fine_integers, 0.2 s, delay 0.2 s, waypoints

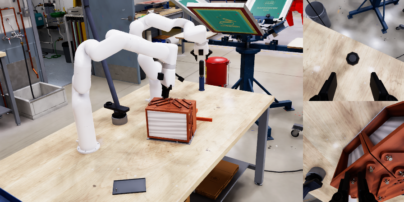R 314 77 230, -10 -16 -98, 87 -49 -1, 15. L 219 688 270, -22 45 -87, 90 44 0, 62. Camera 1299 -1315 907, -57 73 -39, 80 59 -7
31394,7653,23026,26267,15452,-2543,1518,21942,68776,26976,-14183,-22631,-3776,6243

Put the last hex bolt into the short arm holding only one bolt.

31394,7653,23226,26314,15487,-2519,1418,21924,68779,26922,-14089,-22665,-3606,6243
